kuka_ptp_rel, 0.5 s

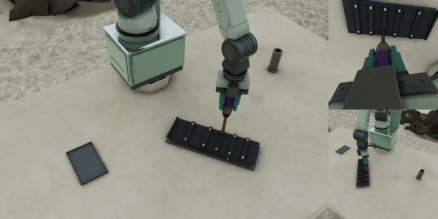R joints -14 37 -5 112 6 32 45, 441 53 172, -1 0 -100, -63 -77 0, 33. Camera 944 -500 898, -59 36 -72, 53 85 -1

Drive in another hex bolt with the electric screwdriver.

PTP_REL {A1 -0.02, A2 0.27, A3 0.02, A4 -0.17, A5 0.02, A6 -0.10, A7 0.03}
GRIP(0.3)
